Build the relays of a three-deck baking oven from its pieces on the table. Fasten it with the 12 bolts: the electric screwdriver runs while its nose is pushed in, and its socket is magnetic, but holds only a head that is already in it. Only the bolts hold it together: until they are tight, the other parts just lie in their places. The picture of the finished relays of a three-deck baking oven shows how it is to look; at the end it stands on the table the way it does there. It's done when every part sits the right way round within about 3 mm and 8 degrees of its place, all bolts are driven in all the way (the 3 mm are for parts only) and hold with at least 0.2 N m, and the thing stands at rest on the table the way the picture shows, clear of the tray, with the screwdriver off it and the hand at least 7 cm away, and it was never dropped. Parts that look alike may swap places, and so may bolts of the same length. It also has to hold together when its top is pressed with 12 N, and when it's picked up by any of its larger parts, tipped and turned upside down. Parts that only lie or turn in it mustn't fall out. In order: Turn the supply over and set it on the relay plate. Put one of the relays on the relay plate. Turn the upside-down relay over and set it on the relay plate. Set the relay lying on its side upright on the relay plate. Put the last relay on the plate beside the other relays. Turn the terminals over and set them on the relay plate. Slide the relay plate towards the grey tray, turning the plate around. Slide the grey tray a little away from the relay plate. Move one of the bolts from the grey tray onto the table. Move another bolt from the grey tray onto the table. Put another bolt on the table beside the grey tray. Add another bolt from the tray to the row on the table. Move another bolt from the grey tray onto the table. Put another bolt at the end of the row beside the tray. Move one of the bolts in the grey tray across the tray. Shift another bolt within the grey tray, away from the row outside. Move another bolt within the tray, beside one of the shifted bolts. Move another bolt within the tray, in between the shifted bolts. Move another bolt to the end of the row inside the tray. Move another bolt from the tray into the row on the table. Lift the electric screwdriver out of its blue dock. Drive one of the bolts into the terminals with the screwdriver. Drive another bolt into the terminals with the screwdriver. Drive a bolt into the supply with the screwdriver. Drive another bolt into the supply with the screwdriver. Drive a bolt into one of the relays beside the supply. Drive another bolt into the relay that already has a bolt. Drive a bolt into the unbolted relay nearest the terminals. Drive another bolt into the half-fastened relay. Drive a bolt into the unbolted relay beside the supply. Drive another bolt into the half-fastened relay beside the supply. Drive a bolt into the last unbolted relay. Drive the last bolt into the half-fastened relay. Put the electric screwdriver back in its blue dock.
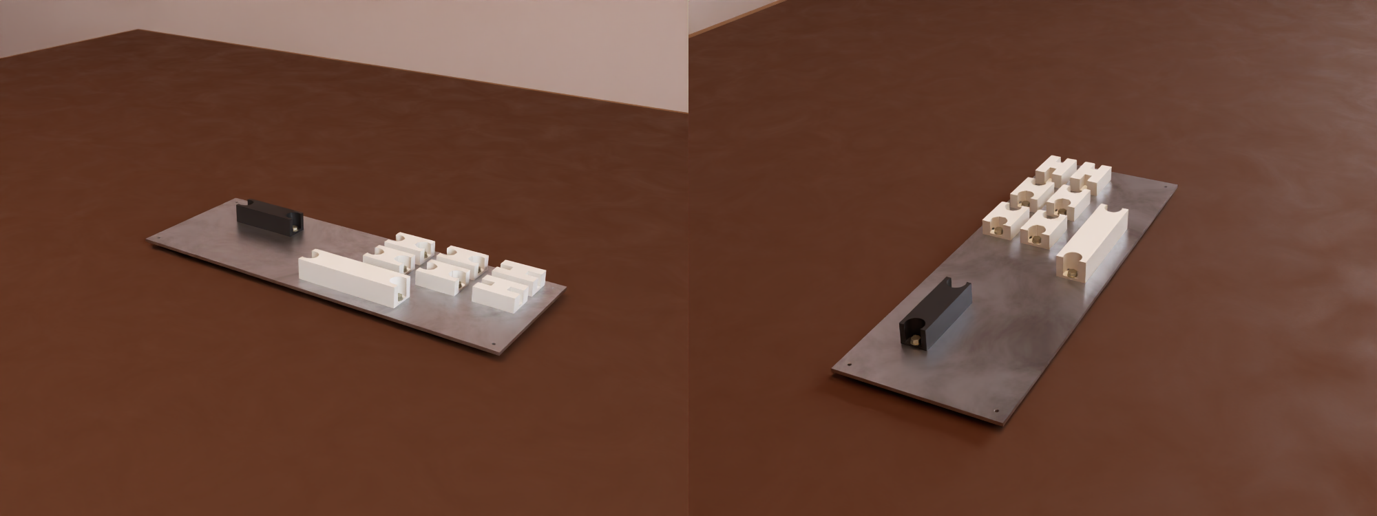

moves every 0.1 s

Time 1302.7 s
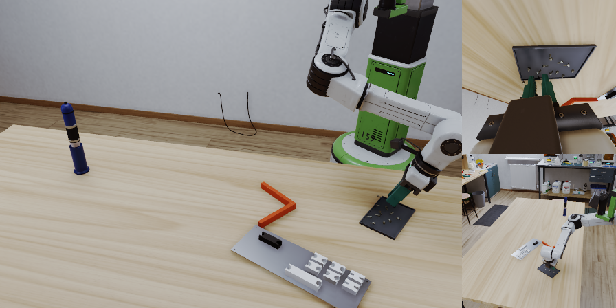C532 R609672463465592519453500412015e564598508

R509505469502489504500
R507505479501492503500
R504504488500495502500
R501503495
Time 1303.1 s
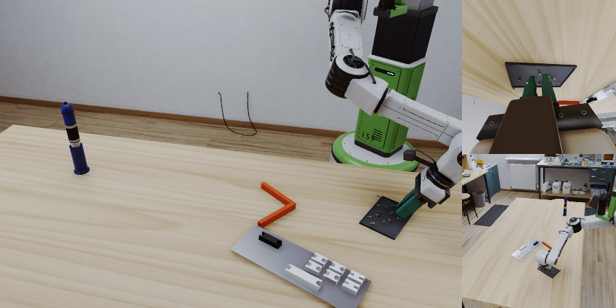C532 R612674455459590517462500407015e577598504

R500502498
hold
hold
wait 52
R499500501
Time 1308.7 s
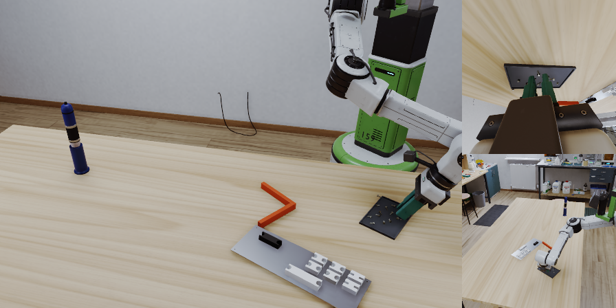C532 R612675455459590516462499407015e578598504

R497501501
R495503502
R494504502
R494505503
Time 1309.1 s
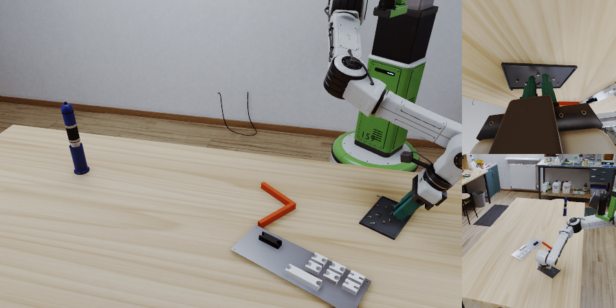C532 R610676456459590516462499407015e576599505

R496506502
R498506501
R499504500
hold
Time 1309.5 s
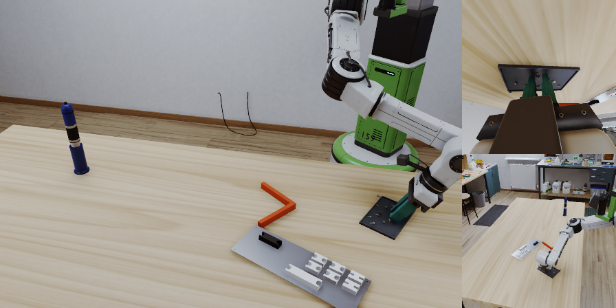C532 R609678456459590516462500407015e575600505

R500500500
R500500500500499500491e500496499
hold
R500499501500500500500
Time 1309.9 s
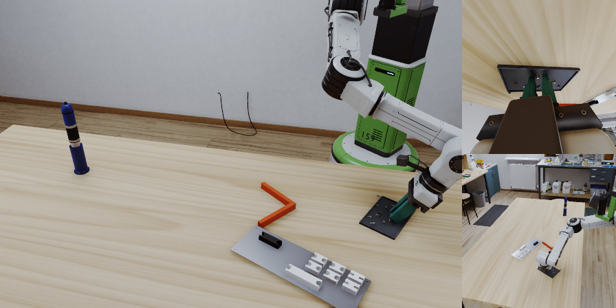C532 R609678456459590516463499407015e575599505

R500500501
hold
hold
hold
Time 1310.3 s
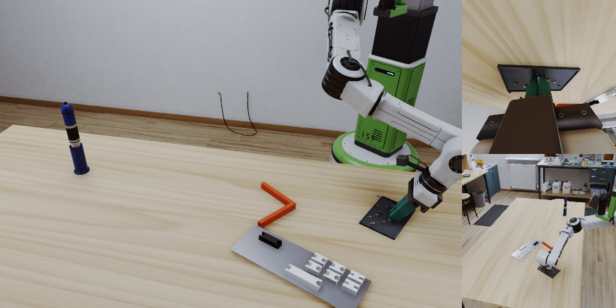C532 R609678456459590516463500407006e575599505

R500497500
R500494500
R500492500
R500494501
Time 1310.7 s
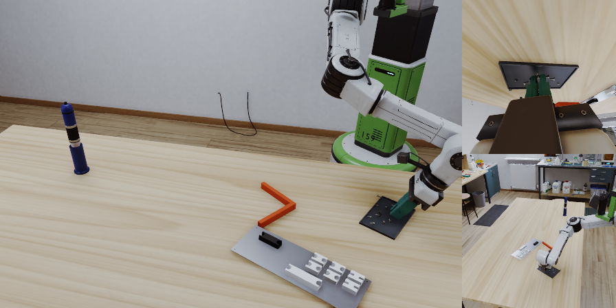C532 R609676456459590516463500407006e574599505

hold
hold
R500499500
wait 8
R500499501
R499497503500502500500
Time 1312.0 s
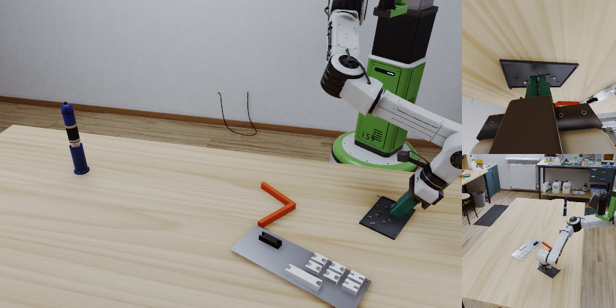C532 R609676457459590516462500407006e574598505

R497494508500504500500
R493491516500507500500e482494503
R490491524500510500500e476487504
R487494532500513500500e471488507
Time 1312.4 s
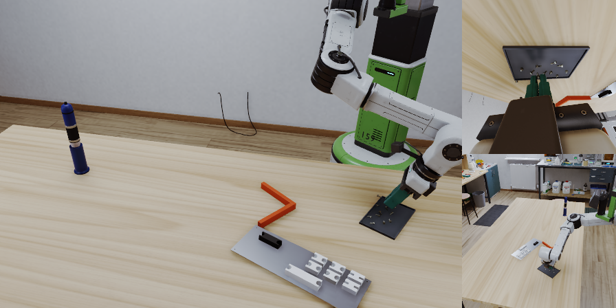C532 R606672464461590520452499412006e567596506

R486501535501515500500
R487508532501514500500
R490512526501511500500
R494512517501508500500e488507507
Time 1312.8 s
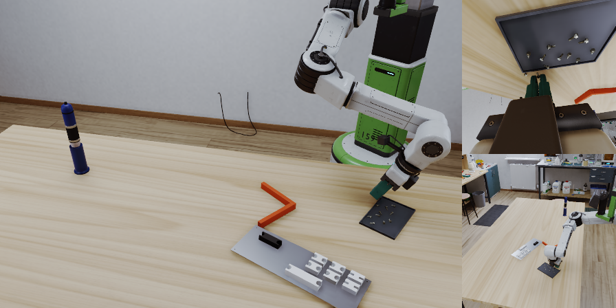C532 R601676477466590528437500422006e557597511

R496511510500505500500
R498508504
R500505502
R501503500
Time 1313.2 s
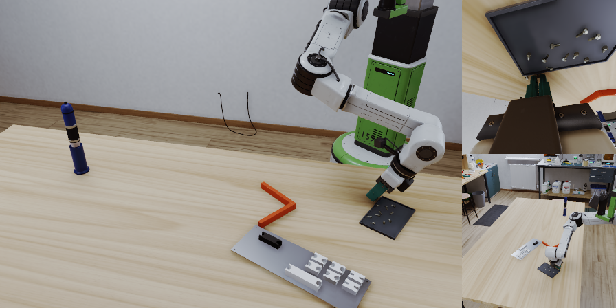C532 R600679478467590528434500424006e555599512

R500502500
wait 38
R500501500500500500505
hold
hold
hold
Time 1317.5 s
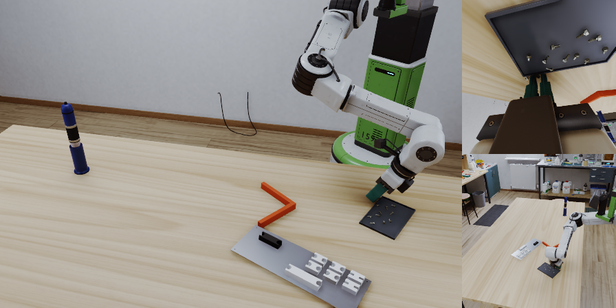C532 R600679478467590529435500424012e555599512

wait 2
R500499500
R500497500
R500493500500499500500
R500490499500498499500
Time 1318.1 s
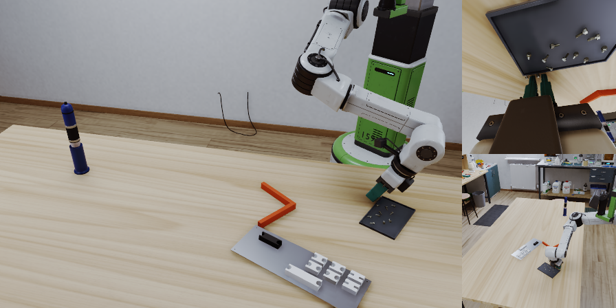C532 R600678478467590528435500424011e555599512

R501488497501494497504
R501487494501488495500
R500489490502480492500
R500493487502473490500e493490501
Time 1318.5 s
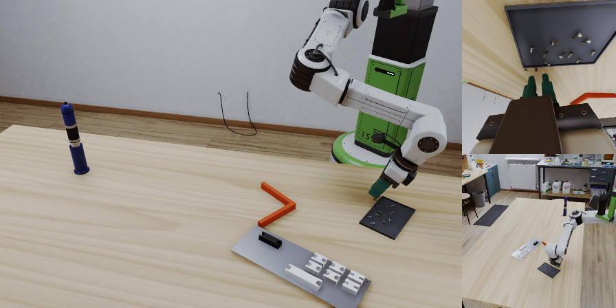C532 R600673476469592524449505414015e553596512

R500495484502468488500
R500496483502465488500
R500498483501464489500e492493503
R501499484500463490500
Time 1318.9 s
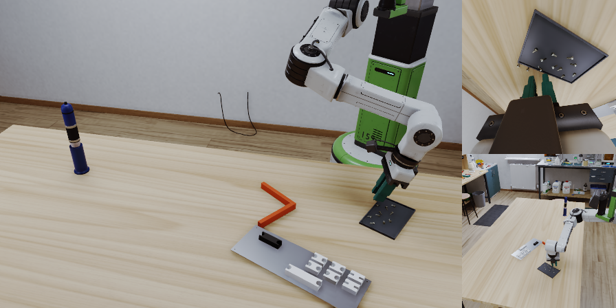C532 R600672469476596513498513401015e550593513

R500499483499463492500
R501500482499463493500
R501501482498463493500e493494502
R500503482497463494500
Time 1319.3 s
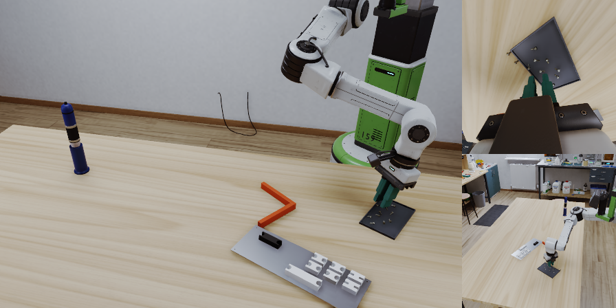C532 R601672461483599500551508414015e547590514

R500503483497463496500
R502504483496463497500
R502505486496467498500e496497503
R501506489496473499500
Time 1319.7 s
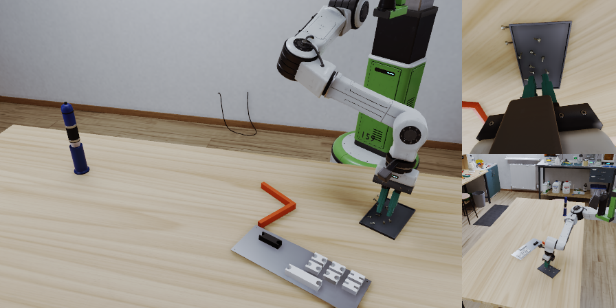C532 R601674454491599488587502451015e545590515

R500504492496481499500
R500504496498488499500
R500501498499494500500
hold
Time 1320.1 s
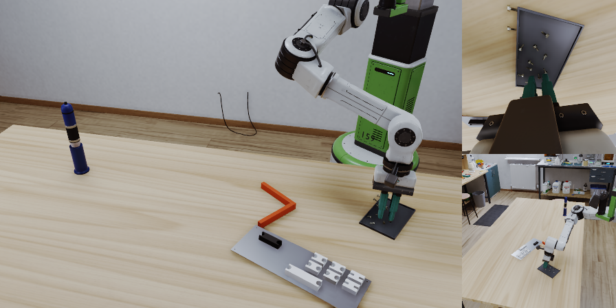C532 R601676452495598484595500469015e544590516

R500500500
hold
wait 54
R499500498
R499501496
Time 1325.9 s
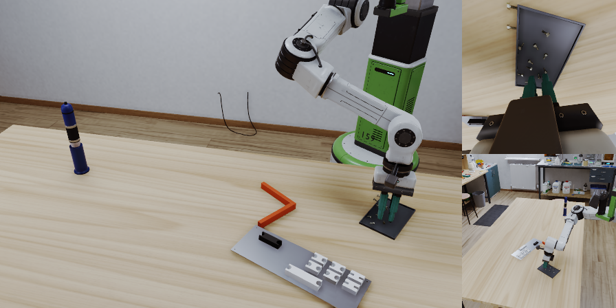C532 R601676451494598483595500469015e544590516

R498503494
R497505493
R498506494
R500506496
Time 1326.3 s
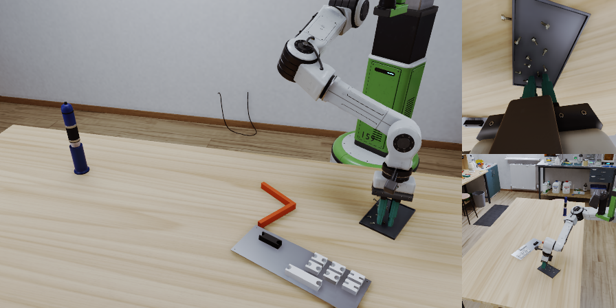C532 R600678449495598483595500469015e545591516

R500506499
R500504500
hold
R500500500
R500500500500500500491
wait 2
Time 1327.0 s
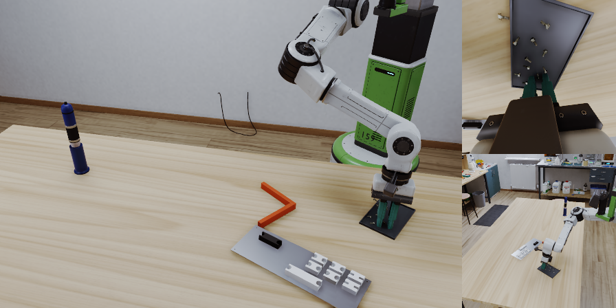C532 R600679449495598483595500469015e546592515

hold
hold
hold
hold
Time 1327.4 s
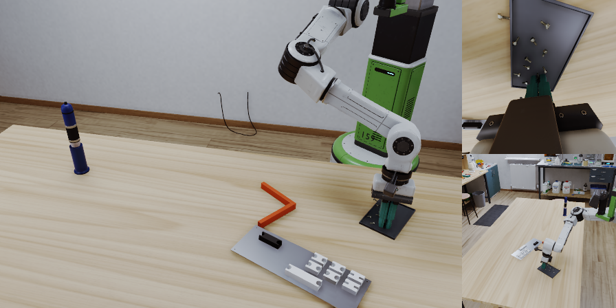C532 R600679449495598483595500469006e546592515

R500497501
R500494501500500500497
R500493501
R500494501
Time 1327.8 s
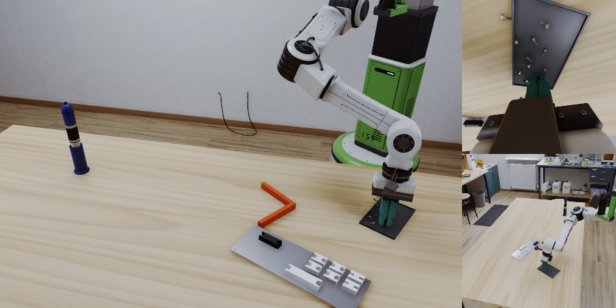C532 R600677449495598483595500469006e545591516

R500496501
hold
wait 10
R500499500500501500500
R500498501500504499500
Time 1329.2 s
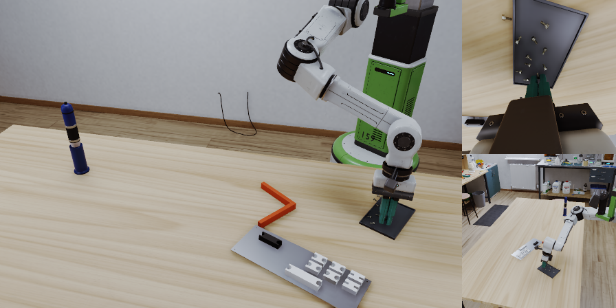C532 R600677449495598484595500468006e545591516

R499497503501509499500e499497500
R497496505501515499500
R495496507501521498500
R494496509502528497500
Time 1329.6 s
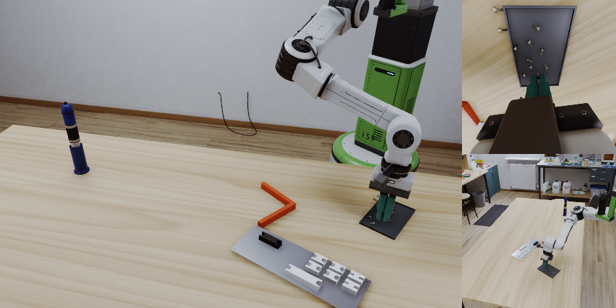C532 R598675451494599487584498445006e544591516

R494497511503532498500e496504503
R495498513503534498500
R494498513502534499500
R494498513502535499500
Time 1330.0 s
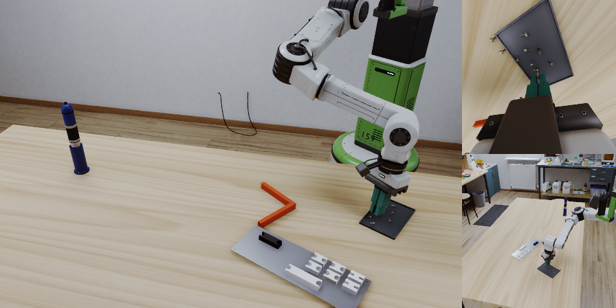C532 R596674457491599494548499412006e542594518

R495499513502535500500e497505504
R495500513502535501500
R496500513501535501500
R497502514501535502500e498508504
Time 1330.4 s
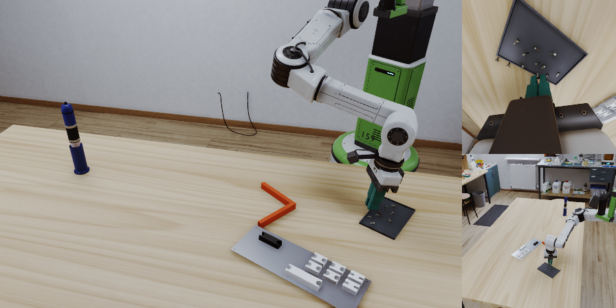C532 R594674462489599501498501400006e541597520

R497502514501534502500
R497503513501534503500
R497504512501532503500
R499505510501528503500e502508502
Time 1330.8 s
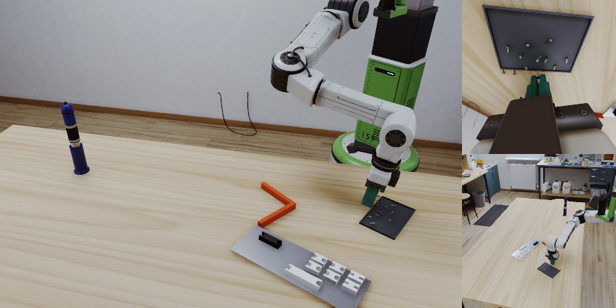C532 R593676467487599508452501412006e540601522

R500506508501522503500
R500507505501516502500
R500508502500509501500
R500506500
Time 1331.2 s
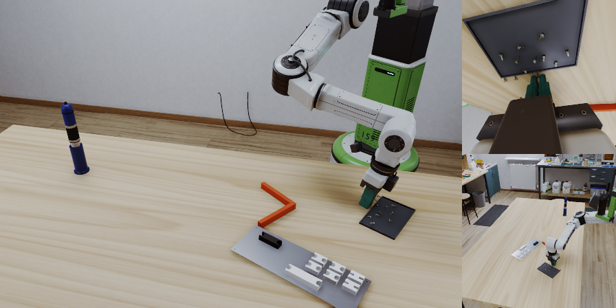C532 R593679469487598511435500424006e541604523

R500505501
R500503500500500500500
hold
hold
hold
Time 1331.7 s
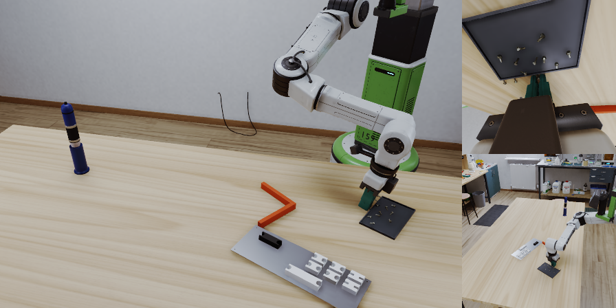C532 R593680469487598511435500424006e542605523

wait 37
R500500500500500500505
hold
hold
hold
hold
hold
hold
hold
R500498500
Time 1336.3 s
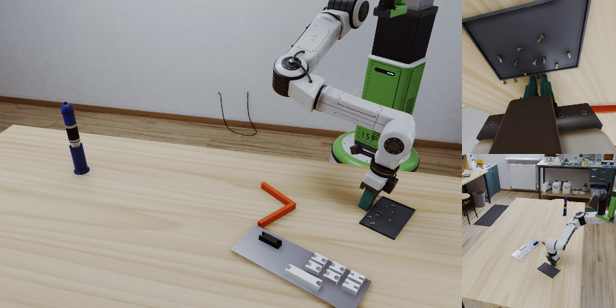C532 R593680469487598511435500424011e542605523

R500496500
R500493500
R501491500500498500500
R501489499500493499504
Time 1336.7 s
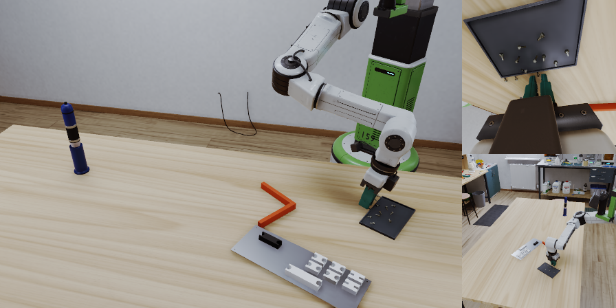C532 R593678469487598511436500423011e541604522

R502488498500487498500e497488498
R504489496500480497500
R506492494500472496500
R506494492500467496500
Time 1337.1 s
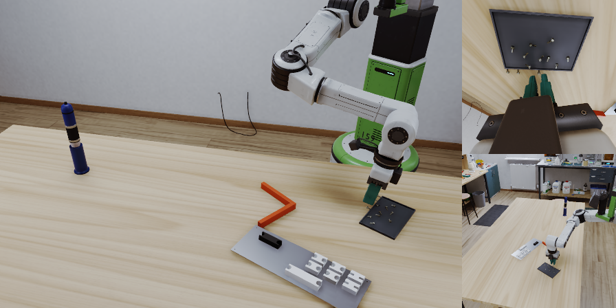C532 R595674467488599507460502408015e541599522

R506495491499465496500
R508496491499464497500e500489496
R508497491499463498500
R508498491498463498500
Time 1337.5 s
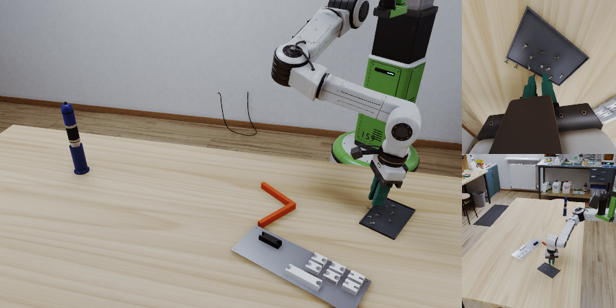C532 R598672463491600501512502401015e541595520

R507499492498464498500e500492498
R507500491498464499500
R507501490498463500500
R508502491497463500500
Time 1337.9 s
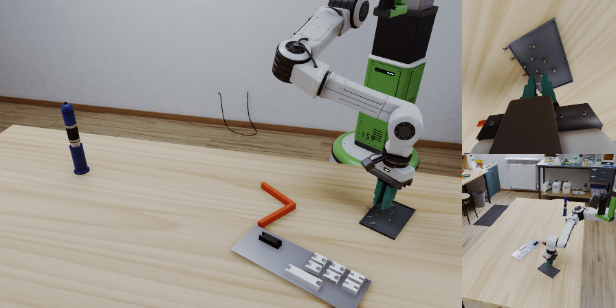C532 R601672460494600494561499421015e542593518

R508501492497463501500e502492497
R507503492497464502500
R506504491497465502500
R506505492497468502500e502495497
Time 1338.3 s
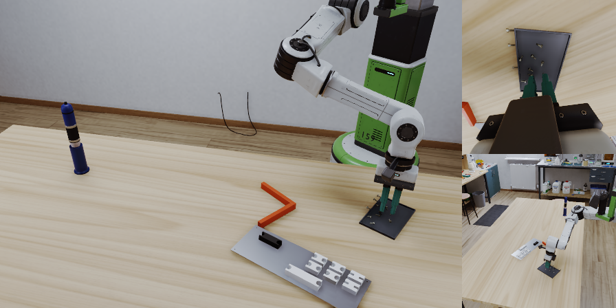C532 R604674456497599487593498463015e543590517

R505505494497473502500
R504504496497480502500
R502503498498488501500
R502502499499494500500
